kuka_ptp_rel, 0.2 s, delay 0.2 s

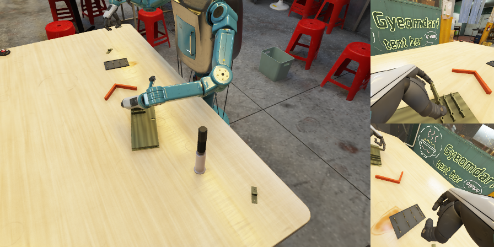R joints 19 58 9 124 71 -84 17, 447 -332 193, -5 17 -98, 97 26 0, 15, tips 17 26 106, 17 68 107, 6 44 74. L joints 51 47 -40 75 99 -59 -1, 569 248 88, -23 -61 -75, -95 30 5, 43, tips 16 -8 125, 15 -86 126, 7 -45 63. Torso joints 254. Base. Camera 799 1118 833, -36 -61 -71, -86 50 1

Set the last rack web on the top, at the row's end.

R: PTP_REL {A1 -0.14, A2 0.01, A3 0.16, A4 0.09, A5 0.03, A6 -0.01, A7 0.01}
L: PTP_REL {A1 1.03, A2 -3.75, A3 1.41, A4 -10.17, A5 3.31, A6 -4.76, A7 -7.81}
L: GRIP(27.9)
